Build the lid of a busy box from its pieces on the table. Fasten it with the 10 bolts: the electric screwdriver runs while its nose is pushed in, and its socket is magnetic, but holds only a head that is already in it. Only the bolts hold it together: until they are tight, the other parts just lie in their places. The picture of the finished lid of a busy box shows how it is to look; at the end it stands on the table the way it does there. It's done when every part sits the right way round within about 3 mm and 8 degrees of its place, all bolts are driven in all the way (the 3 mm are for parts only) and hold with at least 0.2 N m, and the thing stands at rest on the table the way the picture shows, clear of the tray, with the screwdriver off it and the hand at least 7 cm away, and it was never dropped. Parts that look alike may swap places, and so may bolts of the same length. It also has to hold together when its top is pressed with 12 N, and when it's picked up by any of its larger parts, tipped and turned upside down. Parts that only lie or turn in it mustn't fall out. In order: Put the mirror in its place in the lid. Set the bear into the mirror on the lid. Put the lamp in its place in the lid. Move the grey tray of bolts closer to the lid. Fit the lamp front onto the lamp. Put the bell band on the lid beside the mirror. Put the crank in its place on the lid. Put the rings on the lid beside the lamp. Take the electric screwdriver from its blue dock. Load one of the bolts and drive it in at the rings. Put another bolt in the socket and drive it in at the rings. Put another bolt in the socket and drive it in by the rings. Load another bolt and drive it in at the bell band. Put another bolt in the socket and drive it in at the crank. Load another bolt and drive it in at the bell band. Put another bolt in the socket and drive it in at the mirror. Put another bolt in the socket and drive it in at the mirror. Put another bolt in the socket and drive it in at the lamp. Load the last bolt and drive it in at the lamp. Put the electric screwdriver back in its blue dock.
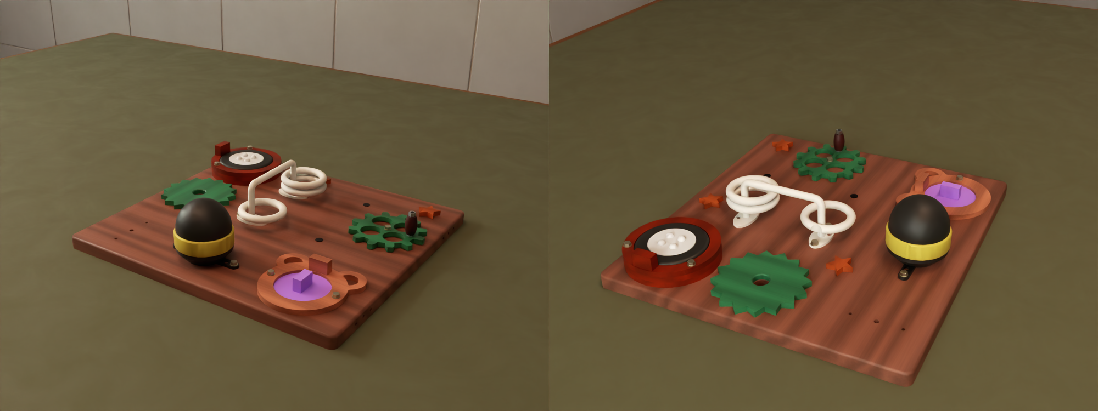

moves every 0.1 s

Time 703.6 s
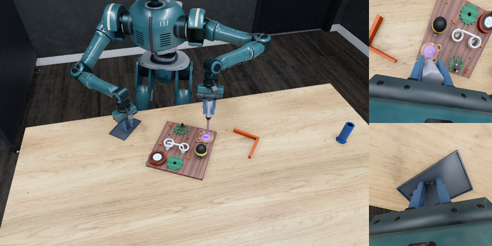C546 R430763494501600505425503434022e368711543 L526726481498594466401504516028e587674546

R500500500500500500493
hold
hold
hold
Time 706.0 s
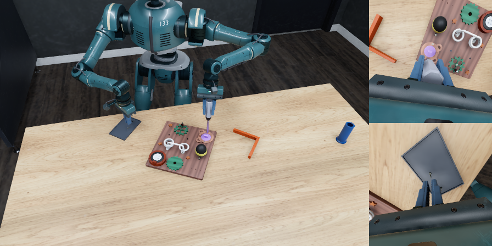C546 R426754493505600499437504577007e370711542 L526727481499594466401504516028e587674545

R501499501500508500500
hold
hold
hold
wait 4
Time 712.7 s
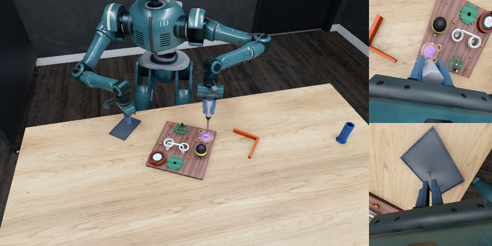C546 R426753493505600499440504580007e370711543 L526725481498594466401504516028e587673545

R500500501 L475459494
L455470491
R499502500501500500500 L447479490e467490456
L448479492
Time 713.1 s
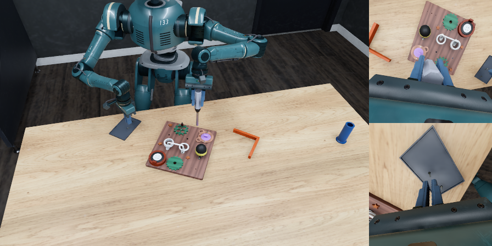C546 R426754493505600499440503580007e370711543 L510709478498594466401504516028e577668531

L451479494
L450478493
L450479492
L448479493
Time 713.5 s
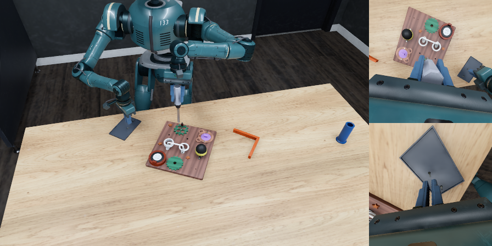C546 R426753493505600500440503580007e370711543 L488700475498594466401504516028e559663516

R500500500 L449481493e454484479
L450481492500501501500
L454482493
L461484494
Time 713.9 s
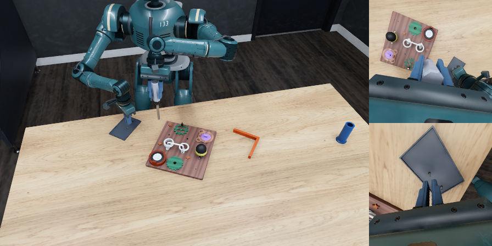C546 R426753493505600500440503580007e370711542 L467692471498594467401503517028e539657508

L473489495
L484493496
L494496498
hold
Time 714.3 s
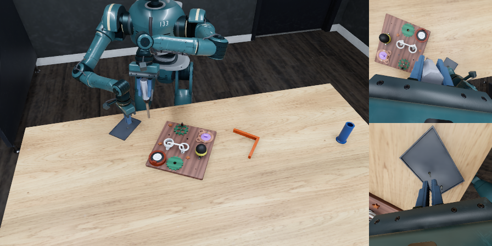C546 R426753493505600500440503580007e370711542 L458689470497594466401503517028e531654507

hold
hold
hold
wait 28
R500502500
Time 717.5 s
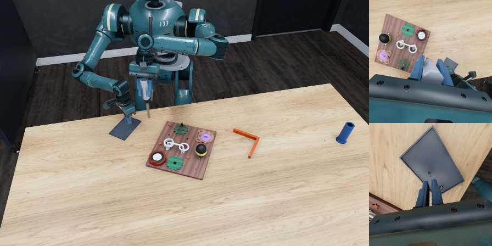C546 R426754493505600500440503580007e370711542 L459689470497594466401503517028e531655507

R500504500
R500508500
R500511500500501500500
R500514500
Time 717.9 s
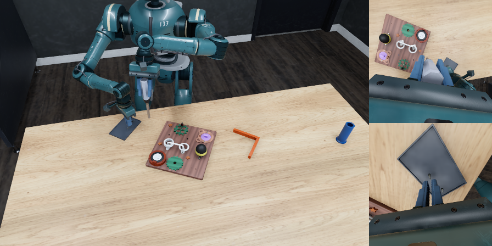C546 R426757493505600500441503581007e370713543 L459689470497594466401503517028e531655507

R500515500
R500513500
R500510500
R500507500
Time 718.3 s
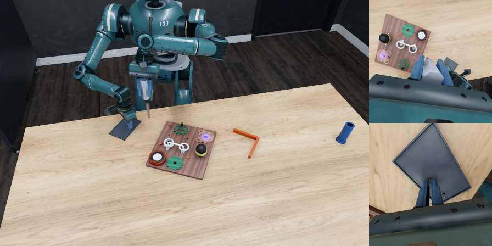C546 R426763493505600500441503581007e371714544 L459689470497594466401503517028e531655507

R500504500
R500502500500500500497
hold
hold
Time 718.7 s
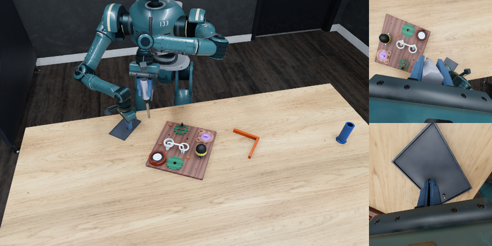C546 R426763493505600500441503581002e371715545 L459689470497594466401503517028e531655507

R500502500500500500497
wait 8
R500501500
R500497500
R501491500500498499500
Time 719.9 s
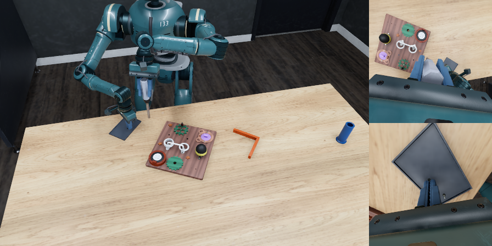C546 R426763493505600500441503581002e371715544 L459689470497594466401503517028e531655507

R503484498499494497500
R505482496498489493500
R509485494497483489500
R512489492495478486500
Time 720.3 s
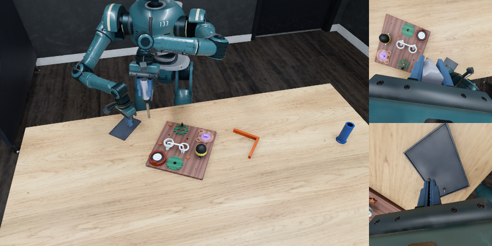C546 R429756491515599498429512570002e369712544 L459689470497594466401503517028e531655507

R513492490493476485500
R513495489492475485500
R514496490490474484500
R514496490488475484500
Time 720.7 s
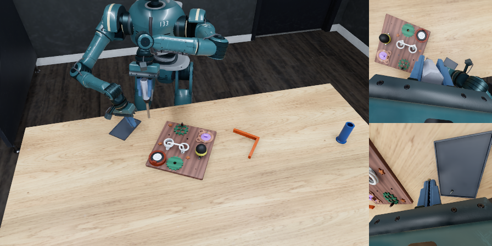C546 R437753486538593497414536536002e366713546 L459689470497594466401503517028e531655507

R513495490485476485500
R513494491484476485500
R513494491483476485500
R513494491482478485500
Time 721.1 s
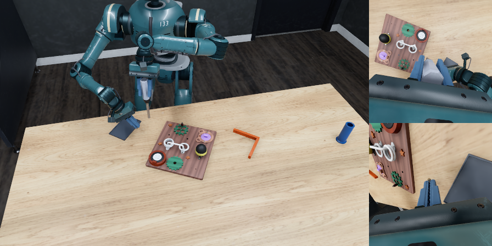C546 R443750483557582495418557500002e365715549 L459689470497594466401503517028e531655507

R513493491480479486500
R513493491479480486500
R513492490478482486500
R512493490477483486500
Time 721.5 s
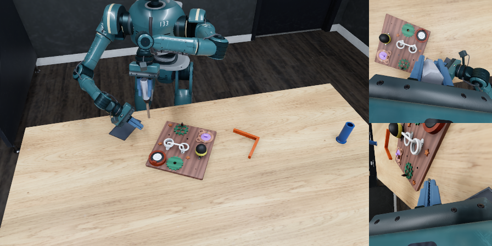C546 R450745479577563493441566453002e367720552 L459689470497594466401503517028e531655507

R512493490475485487500
R512493490474486487500
R511492491473487487500
R511491491472488487500
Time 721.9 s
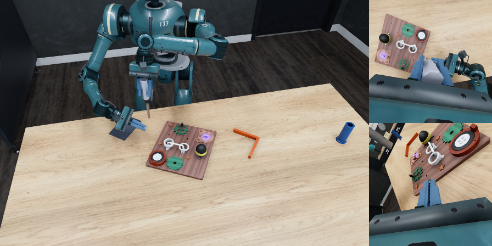C546 R455740476590543490467550420002e372725553 L459689470497594466401503517028e531655507

R511492491472490487500
R511492491472492487500 L500500500
R509493492474495489500 L499503500
R508495494478497491500 L499506499
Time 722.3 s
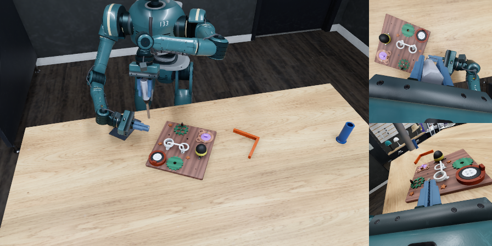C546 R459736474597522488484518403002e381730554 L458690470497594466401503517028e531655507

R506496495484498493500 L500512499
R504498497491499496500 L501516499
L501518499
R500500500499500500500 L500517499
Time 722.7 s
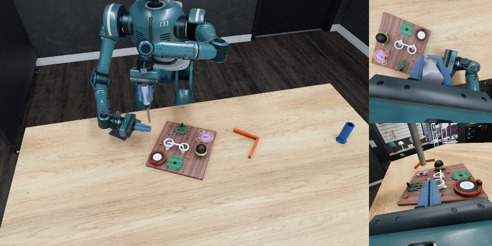C546 R461735473598513487487504401002e386731553 L458697469497594466401503517028e532658506

L499512499
L500507499
hold
hold
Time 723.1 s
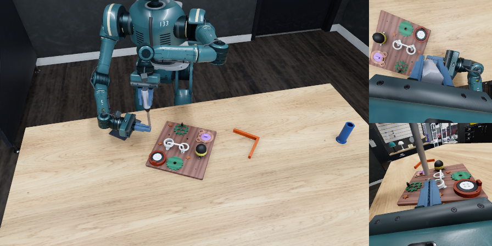C546 R461735473598513487487503401002e386731553 L458700469497594466401503517028e532660506

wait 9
L500500501
hold
L500502500
R500499500 L500503500
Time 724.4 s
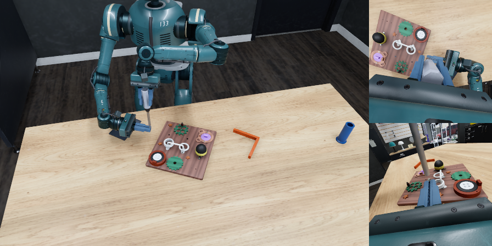C546 R461735473598513487487503401002e386731553 L458701469497594466401503517028e532660506

L501505500
L501506500
L500506500
L500505501
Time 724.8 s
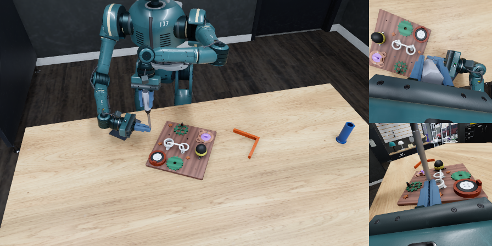C546 R460736473598513487487503401002e385731553 L459703469497594466401503517028e533661506

L500506501
L500507501
L500507500
hold
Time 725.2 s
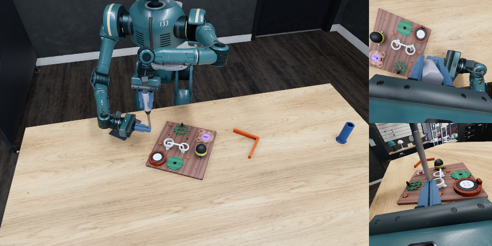C546 R460736473598514487487503401002e385731553 L458705469497594466401503517028e533662506

hold
hold
L500501501
L500499501
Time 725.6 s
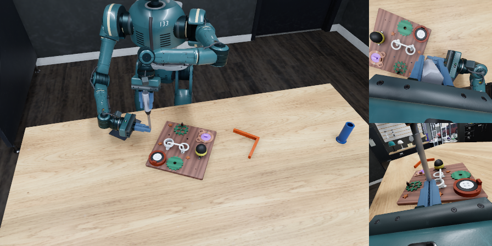C546 R461736473598514487487503401002e385731553 L459704469497594466401503517028e533662506

R500498500
hold
hold
hold
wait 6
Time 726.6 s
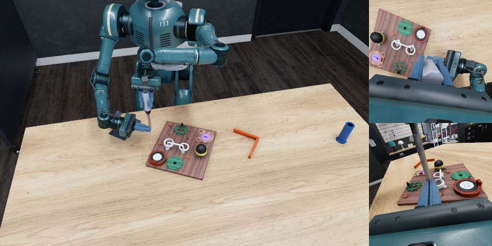C546 R461736473598513487487503401001e385731553 L459704469497594466401503517028e533662506

hold
hold
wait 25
R500499500500500499514
R500499500500500499507
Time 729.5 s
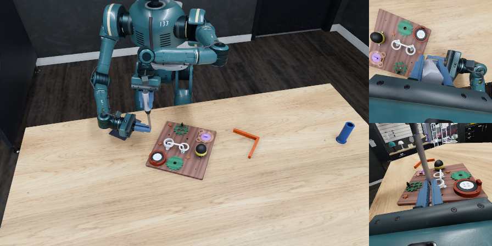C546 R460735473598513487487503401011e386731553 L459704469497594466401503517028e533662506

hold
hold
R499499500
R496498501 L499499500
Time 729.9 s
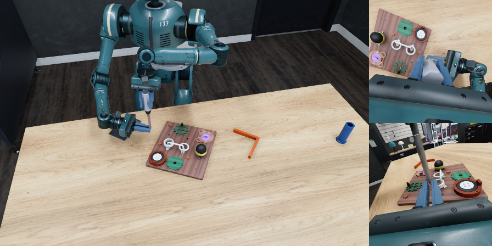C546 R460736473598513488487503401007e386731553 L459704469497594466401503517028e533662506

R491498502500500500500 L500496500
R485498503 L501493499
R481500505504500502500 L503492494
R481503508509501504500 L505492486
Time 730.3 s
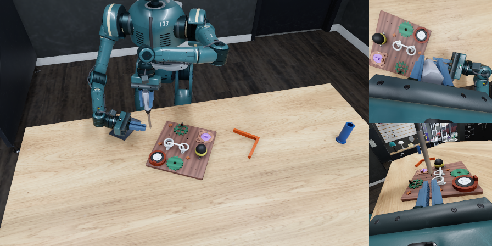C546 R454735475598515488487507401006e381731555 L459702467497594466402503517028e532661506

R484505510515502507500 L510496476
R489506512521504510500 L515502465
R493506512524506511500 L519507458
R494507513526507512500e481490503 L521509453
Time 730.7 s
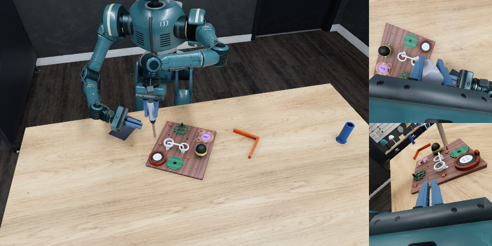C546 R450737479594533489477535409006e371728558 L466704451497594467401503517028e533662506

R495507513527509513500 L519510456
R495507514526511513500 L517512463
R494507514526512513500 L513515472
R494507513525513513500 L507518484
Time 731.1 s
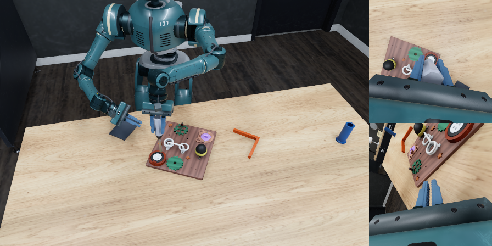C546 R448741483583555491454559434006e364723558 L473710436497594467401503517028e530665505

R493507513524515513500 L503519492
R493507514523517514500 L501519497
R494505514522518514500 L499514499
R494505515521519514500 L500510500
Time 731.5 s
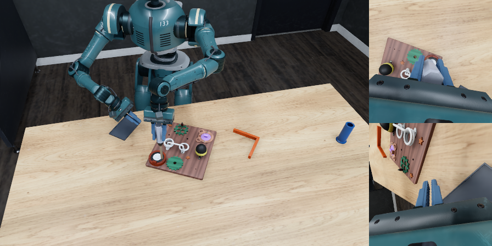C546 R445745488568573493429563471006e360717555 L473717435497594466401503517028e530669505

R493506514519520514500 L500505500
R493506514518521514500
R494505513516522514500
R494505514515523515500
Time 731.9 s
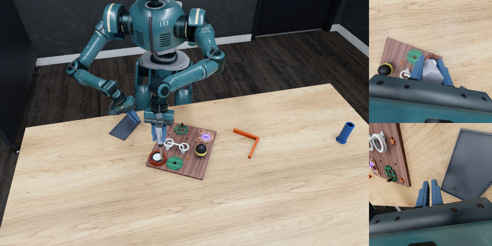C546 R441749493549587495414549511006e360714552 L473718435497594466401503517028e530670505

R493505515514524515500
R493505515512525515500e510501492
R493505515511525516500
R492504514509525516500
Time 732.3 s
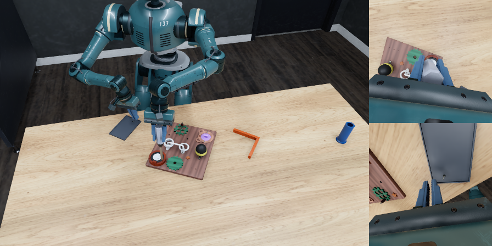C546 R436752499526597497417523550006e364713549 L473718435497594466401503517028e530670505

R493503513507524515500
R494503512505522513500
R496502510504518511500e508495491
R498501506502511507500
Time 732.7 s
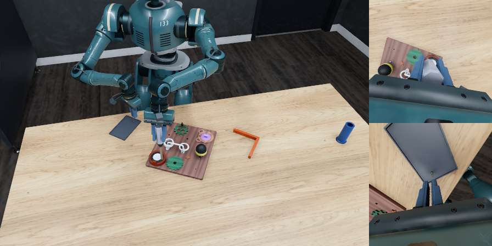C546 R432753504507600499433505574006e368713545 L473718435497594466401503517028e530670505

R498500503501506504500e501493495
hold
hold
R500500501500500500500
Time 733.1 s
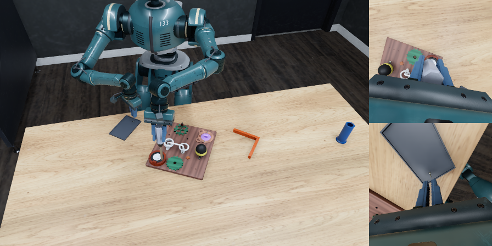C546 R432754505505600499435504576006e369711544 L473718435497594466402503517028e530670505

hold
hold
hold
hold
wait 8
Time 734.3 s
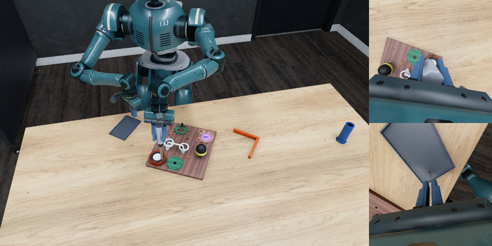C546 R432754505505600499435504576006e368711544 L473718435497594466401503517028e530670505

hold
hold
hold
hold
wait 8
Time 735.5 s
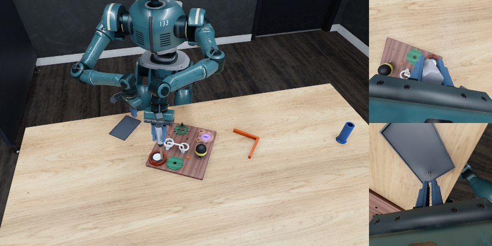C546 R432754505505600499435504576006e368711544 L473718435497594466401503517028e530670505

hold
hold
hold
hold
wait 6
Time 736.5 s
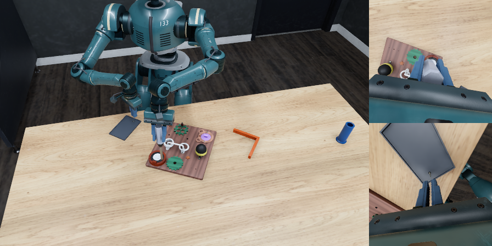C546 R432754505505600499435504576006e368711544 L473718435497594466401503517028e530670505

hold
hold
hold
hold
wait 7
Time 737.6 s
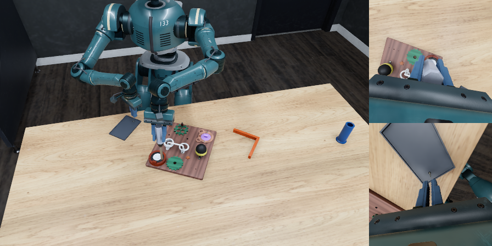C546 R432754505505600499435504576006e368711544 L473718435497594466401503517028e530670505

hold
hold
hold
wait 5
R500500500500500500504
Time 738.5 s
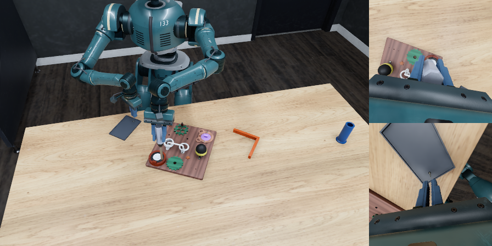C546 R432754505505600499435504576006e368711544 L473718435497594466401503517028e530670505

R499502499
R499505499 L500500500
R498509499500501500500 L501501500
R497512499 L501503500
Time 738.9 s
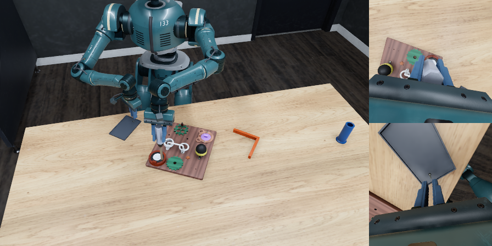C546 R431756504505600499436504577010e368712544 L473719435497594466402503517028e530670505

R497513498 L500505500
R497514499 L500506501
R498512499500501500500 L500505501
R499509499 L500504501
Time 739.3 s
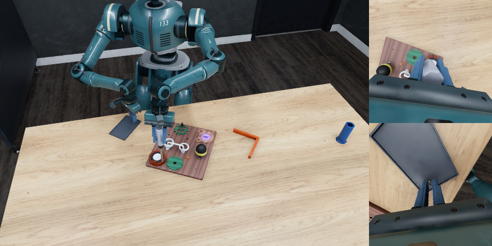C546 R430761504505600500436503577010e368713546 L473721435497594466401503517028e530671505

R501506500 L500503500
R501504500 L500502500
hold
L500500501
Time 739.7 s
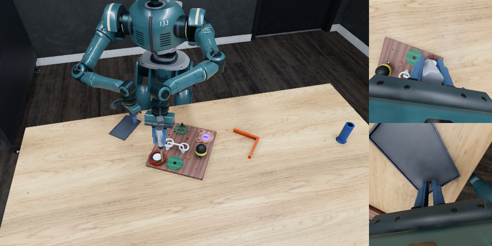C546 R430763504505600499437503577011e368714546 L473722435497594466401503517028e530672505

R500502500500500500496
hold
R500502500500500500496
R500502500500500500497
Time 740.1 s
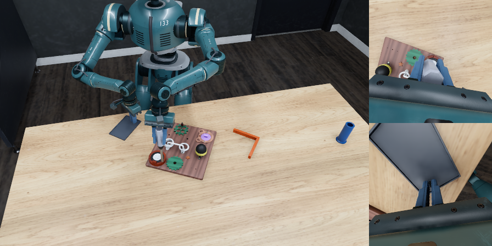C546 R430763504505600499437503577007e368714546 L473722435497594466401503517028e530672505

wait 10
R500501500 L500501500
R500500499 L500502500
R499499498 L500503500
R498499497 L500505500
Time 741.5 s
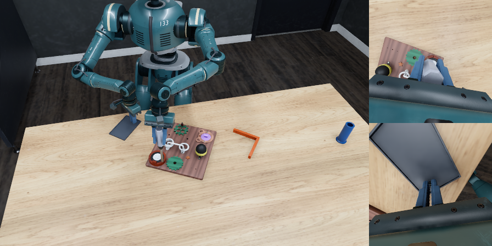C546 R430763503505600499437503577006e368714546 L473722435497594466401503517028e530672505

R498500496
R498500496 L500505500
R499500498
R499501499500500500504
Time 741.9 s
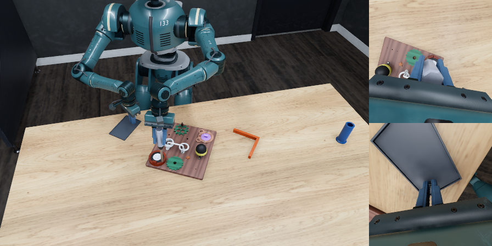C546 R429763502505600499437504577007e368713546 L473723435497594466402503517028e530672505

L500505500
hold
hold
hold
